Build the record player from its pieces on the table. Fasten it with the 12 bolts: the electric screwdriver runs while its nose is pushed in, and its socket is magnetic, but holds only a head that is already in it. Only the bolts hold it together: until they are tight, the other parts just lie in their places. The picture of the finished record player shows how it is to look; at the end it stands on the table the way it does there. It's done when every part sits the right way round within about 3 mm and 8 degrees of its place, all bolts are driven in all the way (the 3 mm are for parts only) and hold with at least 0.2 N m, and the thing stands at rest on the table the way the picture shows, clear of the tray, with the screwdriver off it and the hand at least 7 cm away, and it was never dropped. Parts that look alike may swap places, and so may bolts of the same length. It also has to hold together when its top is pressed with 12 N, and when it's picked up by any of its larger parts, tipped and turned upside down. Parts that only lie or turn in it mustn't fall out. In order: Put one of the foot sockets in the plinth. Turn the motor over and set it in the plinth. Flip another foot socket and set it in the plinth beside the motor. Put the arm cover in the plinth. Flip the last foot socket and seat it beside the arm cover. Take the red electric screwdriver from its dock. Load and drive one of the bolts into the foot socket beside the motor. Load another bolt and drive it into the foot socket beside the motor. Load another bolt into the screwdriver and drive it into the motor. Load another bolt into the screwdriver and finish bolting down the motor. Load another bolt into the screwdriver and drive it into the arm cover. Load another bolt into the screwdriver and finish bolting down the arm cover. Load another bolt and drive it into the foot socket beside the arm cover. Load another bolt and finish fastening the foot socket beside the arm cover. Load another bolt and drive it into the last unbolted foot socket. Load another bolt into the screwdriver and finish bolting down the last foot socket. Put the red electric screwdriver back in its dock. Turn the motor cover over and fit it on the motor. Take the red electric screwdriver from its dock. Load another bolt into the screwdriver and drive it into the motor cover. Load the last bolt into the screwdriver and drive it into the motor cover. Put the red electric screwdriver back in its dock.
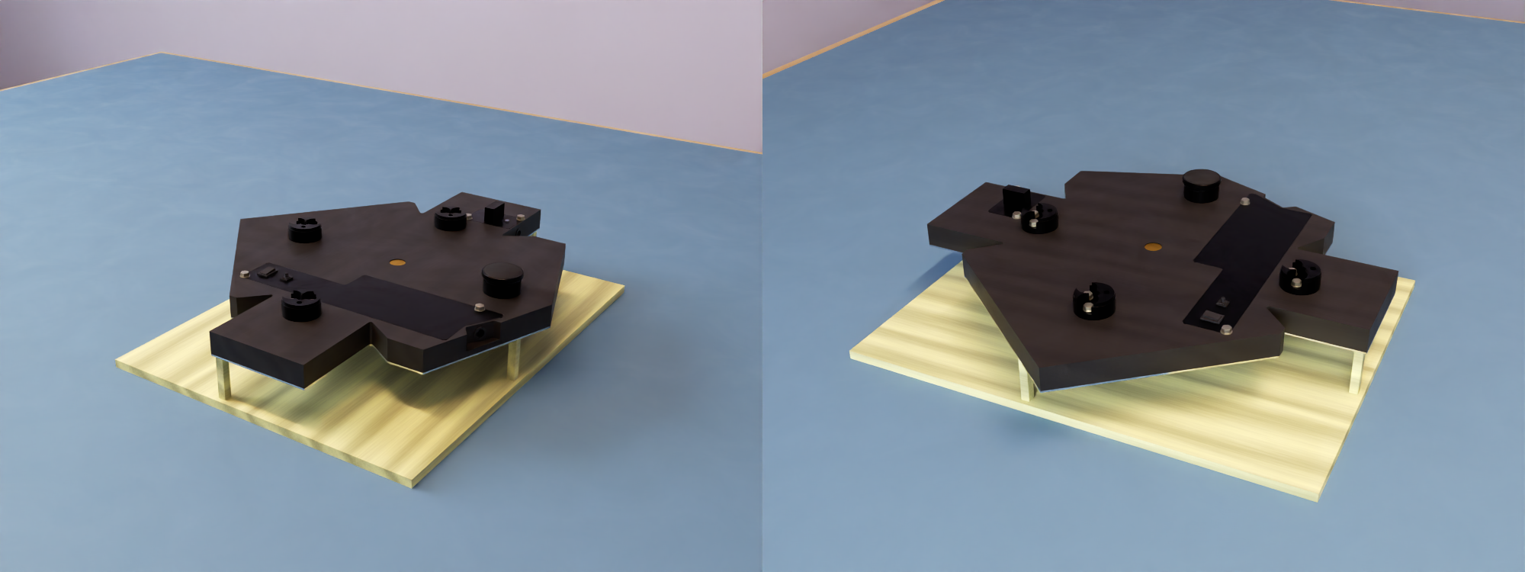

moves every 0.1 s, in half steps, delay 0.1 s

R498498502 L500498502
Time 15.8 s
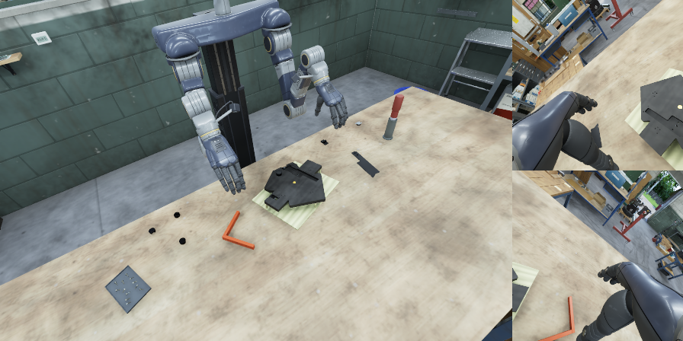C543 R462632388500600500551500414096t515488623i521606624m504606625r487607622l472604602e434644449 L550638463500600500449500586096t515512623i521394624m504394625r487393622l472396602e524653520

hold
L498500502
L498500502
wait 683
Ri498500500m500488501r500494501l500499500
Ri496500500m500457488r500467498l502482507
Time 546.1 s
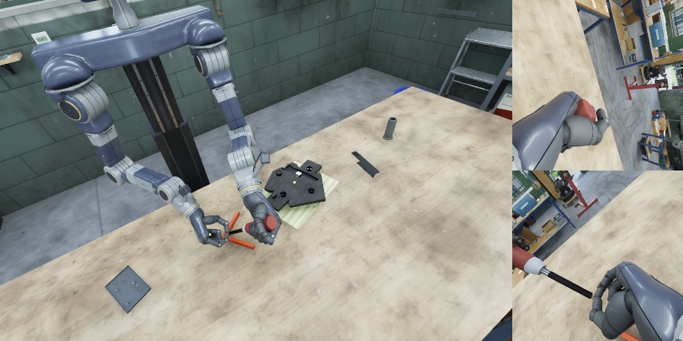C543 R456668358589545504487534407000t518539606i520551607m507545563r490543556l478542551e348646424 L483631325472508404424438517000t536437602i519466573m506467572r491470566l479471565e466641450

Ll500490482
Lm500489484
Ll499490482
Ri500497499
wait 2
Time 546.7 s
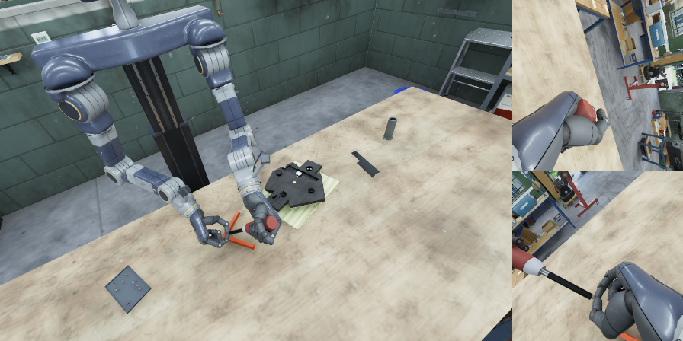C543 R456668358589545504487534407000t518539606i519551608m507545563r490543556l478542551e348646424 L483630325472508404424438517000t536437602i519466573m505467572r491470566l479471565e466641450

hold
Ri501497498
hold
Lr498486488
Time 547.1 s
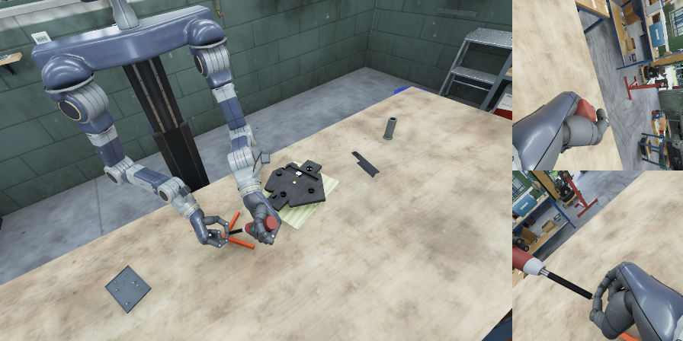C543 R456668358589545504487534407000t518539606i519552608m507545563r490543556l478542551e348646424 L483631325472508404424438517000t536437602i519466573m505467572r491470566l479471565e466641450

hold
hold
Rt501504498
Ri500496498
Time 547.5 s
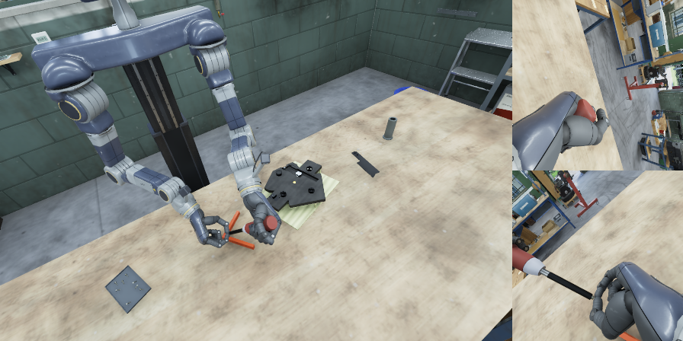C543 R456668358589545504487534407000t518539605i520552608m507545563r490543556l478542551e348646424 L483631325472508404424438517000t536437602i519466573m505467572r491470566l479471565e466641450

hold
R502496502
R504494499
R504494499
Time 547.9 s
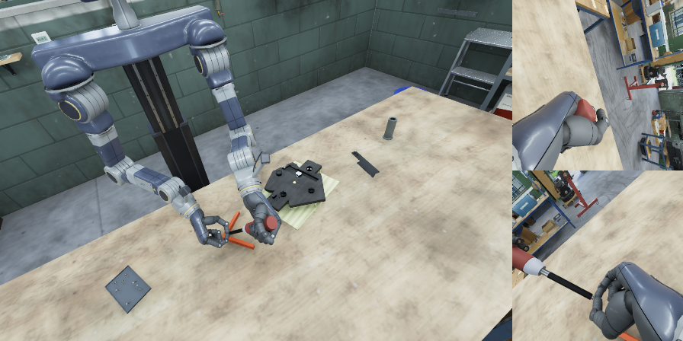C543 R456668358589545504487534407000t518539605i519552608m507545563r490543556l478542551e349646424 L483630325472508404424438517000t536437602i519466573m505467572r491470566l479471565e466641450

hold
hold
hold
Li503491482
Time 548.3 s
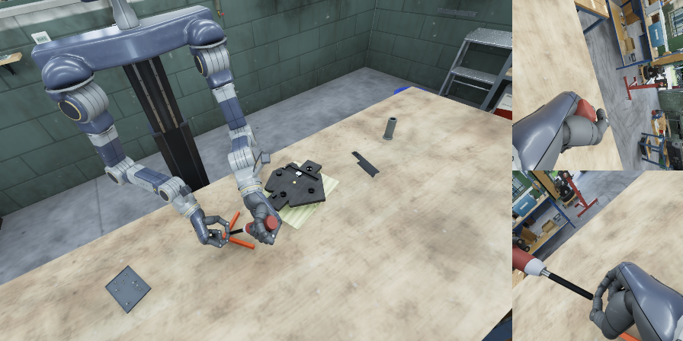C543 R457667358589545504487534407000t518539605i519552608m507545563r490543556l478542551e349646423 L483630325472508404424438518000t536437602i519466573m505467572r491470566l479471565e466641449

hold
hold
Lr499486489
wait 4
R500498502
R499500504
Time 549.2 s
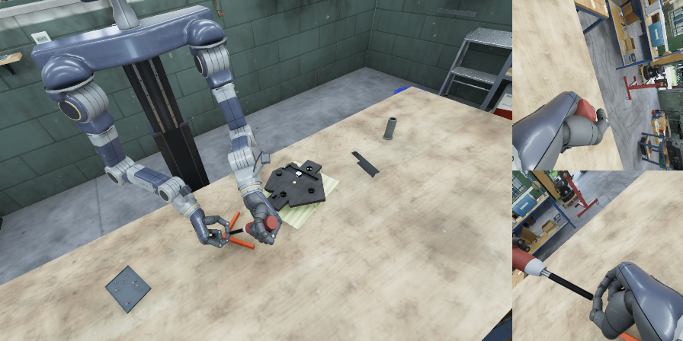C543 R457667358589545504487534407000t518539605i519552608m507545563r490543556l478542551e349646424 L483630325472508404424438518000t536437602i520466573m505467572r491470567l479471565e466641450

R497504507
R495506505 Lr498486488
R493506505 Li502491483
R494504503i501496497
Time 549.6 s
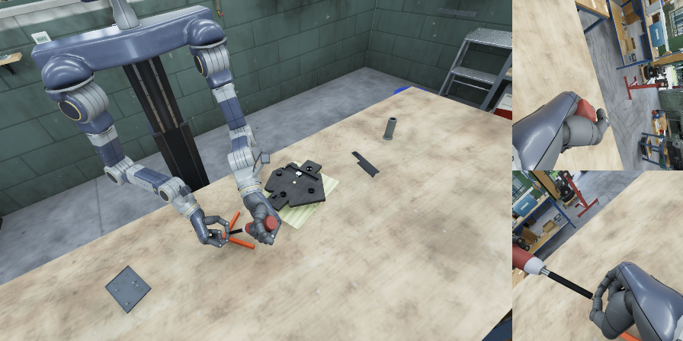C543 R456669359589545504487534407000t518539605i519552608m507545563r490543556l478542551e348646424 L483631325472508404424438517000t536437602i520466573m505467572r491470566l479471565e466641450

hold
hold
hold
R498498502
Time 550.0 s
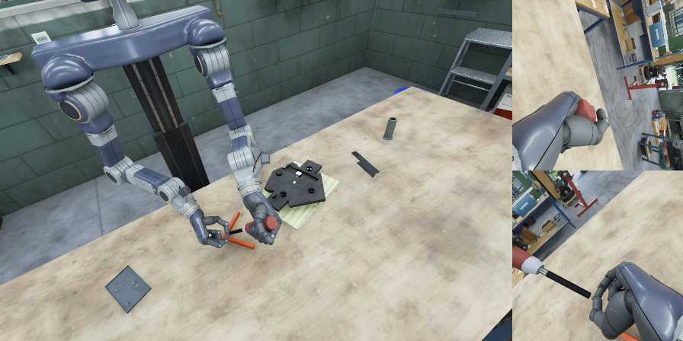C543 R456669359589545504487534407000t518539605i519552608m507545563r490543556l478542551e348646424 L483631325472508404424438517000t536437602i520466573m505467572r491470566l479471565e466641450

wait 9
Lr499486488
hold
Rt501504499
hold
hold
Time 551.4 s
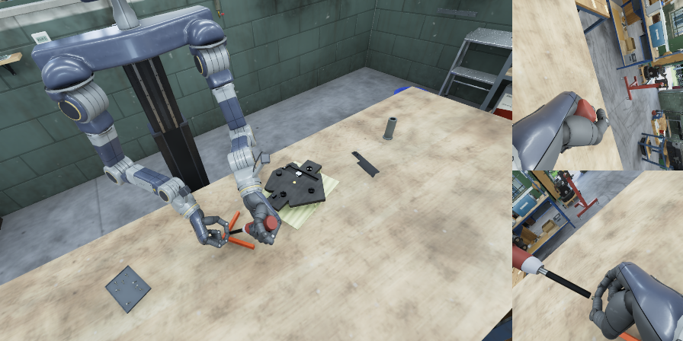C543 R456669359589545504487534407000t518539606i519552608m507545563r490543556l478542551e348646424 L483631325472508404424438517000t536437602i520466573m505467572r491470566l479471565e466641450

hold
hold
hold
hold
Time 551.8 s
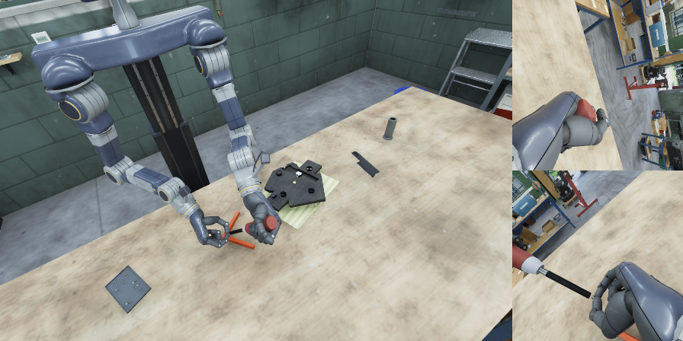C543 R456669359589545504487534407000t518539606i519552608m507545563r490543556l478542551e348646424 L483631325472508404424438517000t536437602i520466573m505467572r491470566l479471565e466641450

R500500502504500497500
R500500500507502493500
R498498500510504488500
R498500502516506486500
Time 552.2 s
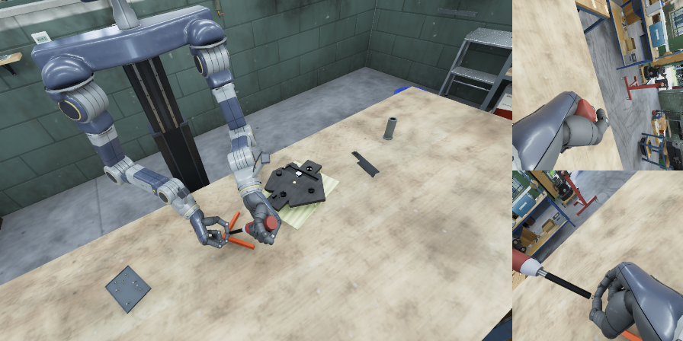C543 R456669358591540505487540409000t518539606i519552608m507545563r490543556l478542551e347646424 L483631325472508404424438517000t536437602i520466573m505467572r491470566l479471565e466641450

R501500504514506486500
R500498502510504488500
R500496502507502493500
hold
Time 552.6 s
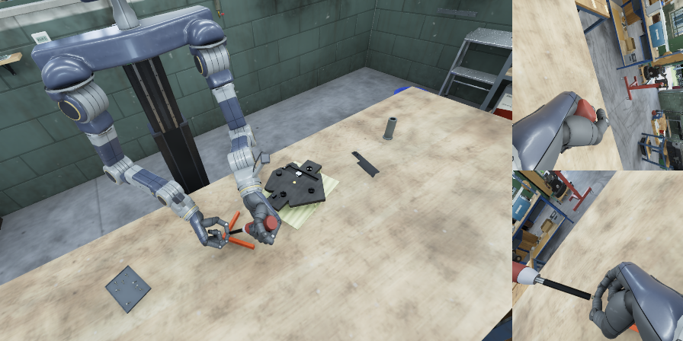C543 R456668359595532505488549413000t518539606i519552608m507545563r490543556l478542551e347646424 L483630325472508404424438517000t536437602i520466573m505467572r491470566l479471565e466641450

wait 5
Ll500489483
Li502491482
hold
hold
Rt501504498
hold
Lr498486488
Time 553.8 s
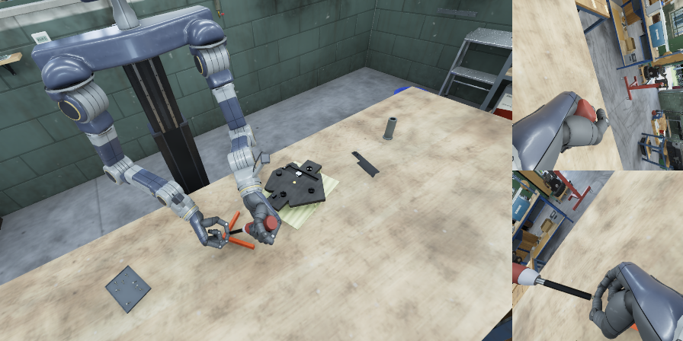C543 R456668359595532505488549413000t518539606i519552608m507545563r490543556l478542551e347646424 L483631325472508404424438517000t536437602i519466573m505467572r491470566l479471565e466641450

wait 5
Rt500504497
R498500502500496500500
R498500500500490500500
R500498500500480500500
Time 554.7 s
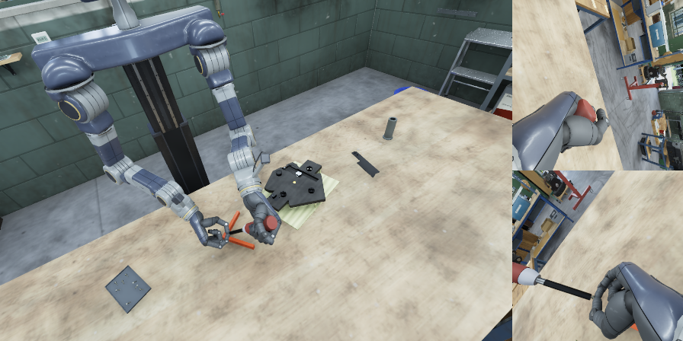C543 R456668359594532507490549413000t518539606i519552607m507545563r490543556l478542551e347646424 L483630325472508404424438517000t536437602i519466573m505467572r491470566l479471565e466641450

R500498500500474498500 Ll499490483
R498498500500476498500
R498498500498482500500
R500496500498488500500
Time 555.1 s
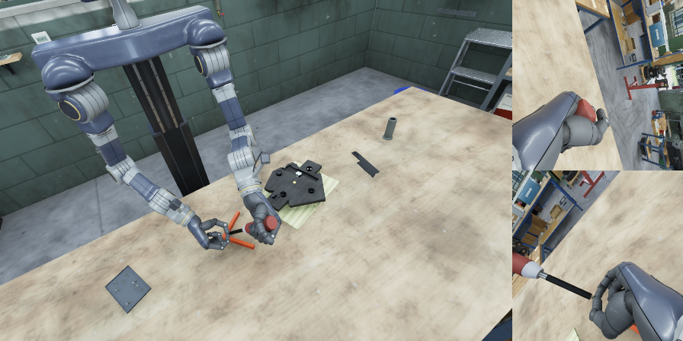C543 R456668359592531523505549413000t518539606i519552607m507545563r490543556l478542551e350646424 L483631325472508404424438517000t536437602i519466573m505467572r491470566l478471565e466641450

hold
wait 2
Lr499486489
hold
hold
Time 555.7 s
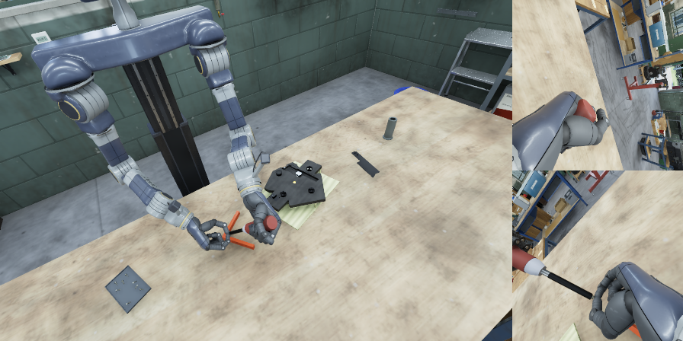C543 R456668359591532526508548413000t518539606i519552607m507545563r490543556l478542551e351646424 L483631325472508404424438517000t536437602i519466573m505467572r491470567l479471565e466641450

Ll500490482
Li502491483
hold
hold
hold
Ri500496498
R498498502 Lr498486488
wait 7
Lr499486488
hold
hold
hold
hold
hold
hold
Ll501489482
hold
hold
hold
Ll500490482
hold
hold
Ll499490483
hold
hold
hold
hold
R500498502
hold
Ri501497499
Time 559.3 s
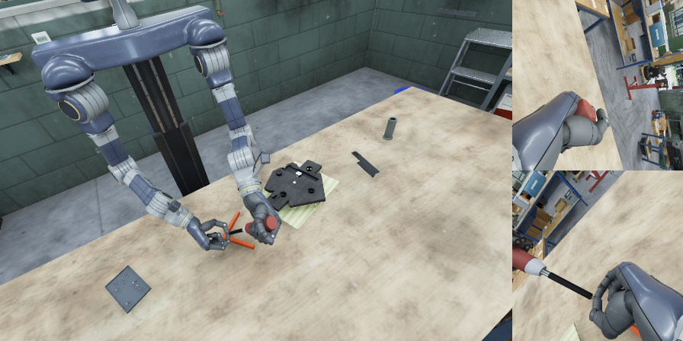C543 R456668359591532526508548413000t518539606i519552607m507545563r490543556l478542551e351646424 L483630325472508404424438517000t536437602i519466573m505467572r491470566l479471565e466641450

R498498502
Rt500505497
Ri501496498
Ri500496498
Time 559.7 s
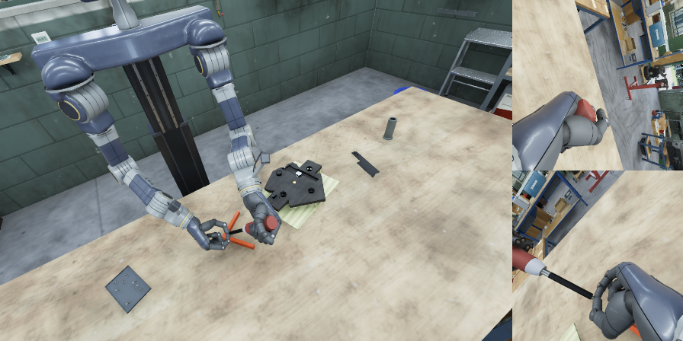C543 R456668359591532526508548413000t518539606i520552608m507545563r490543556l478542551e351646424 L483630325472508404424438517000t536437602i519466573m505467572r491470566l479471565e466641450

hold
hold
Rt501505497 Lm501488484
Lr498486489
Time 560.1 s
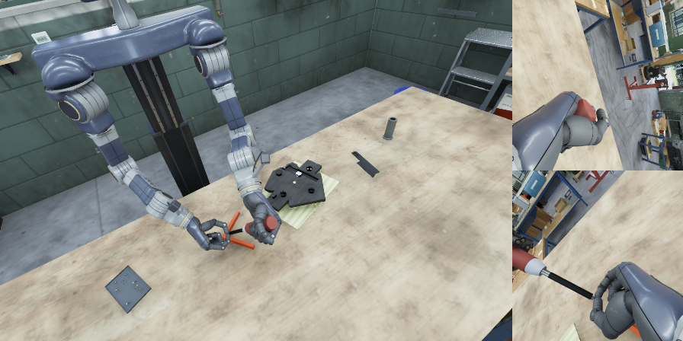C543 R456668359591532526508548413000t517539606i519552608m507545563r490543556l478542551e351646424 L483631325472508404424438517000t536437602i519466573m506467572r491470566l479471565e466641450

hold
Ri501495497 Ll500490482
hold
hold
